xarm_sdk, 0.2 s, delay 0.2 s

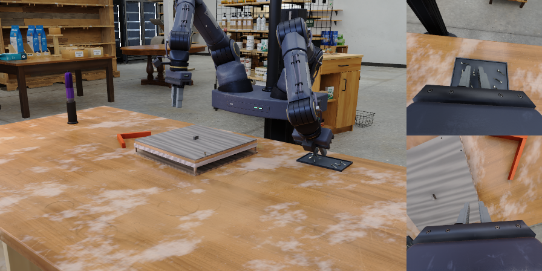R 544 -59 147, 9 -1 -100, -28 -96 -2, 21. L 401 437 32, -71 -2 -70, -3 100 -1, 17. Base. Camera 1568 932 431, -74 -62 -27, -64 76 0
right.set_servo_cartesian([543.7, -58.9, 146.9, -179.0, -5.3, -16.3])
right.set_gripper_position(166)
left.set_servo_cartesian([400.5, 437.4, 32.1, -179.5, -45.2, -178.8])
left.set_gripper_position(131)
base.move(0.0, 0.0, 0.0)

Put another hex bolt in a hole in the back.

right.set_servo_cartesian([543.6, -59.0, 146.9, -179.0, -5.3, -16.3])
left.set_servo_cartesian([400.1, 438.1, 31.2, -179.5, -45.2, -178.8])
left.set_gripper_position(89)
